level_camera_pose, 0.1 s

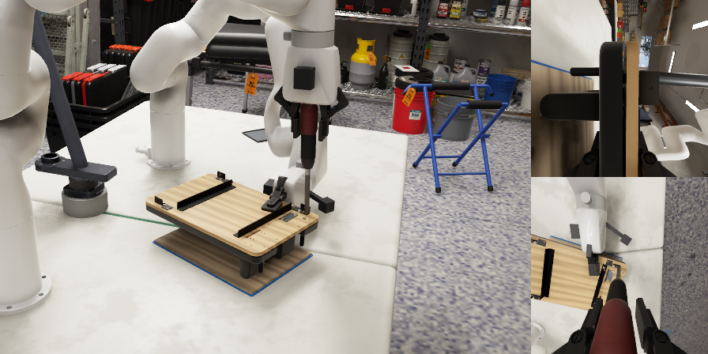R 101 329 991, 5 100 -2, 93 -6 -36, 42. L 42 528 1015, -39 2 -92, -1 -100 -2, 24. Camera 610, 2 40 91, 100 -5 0
R525582498505600498593494464042 L510632504461502408499400498024

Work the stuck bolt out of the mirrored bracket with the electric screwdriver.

R525582497505600498565495424041 L509633503462505408498400495000
